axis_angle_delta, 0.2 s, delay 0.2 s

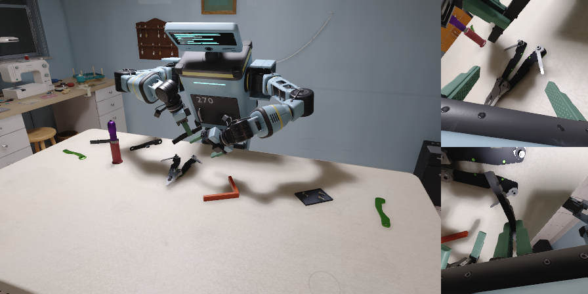R 461 16 153, -29 29 -91, -84 -53 10, 7. L 528 109 120, -20 -83 -53, -50 55 -67, 110. Base. Camera 1523 535 601, -86 -30 -40, -33 94 0

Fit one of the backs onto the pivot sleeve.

right position: 1.6 -2.3 -1.2; rotation: -0.40 0.09 -0.91 28.6; gripper: 0.0
left position: 0.0 0.0 0.0
base: 0.0 0.0 0.0
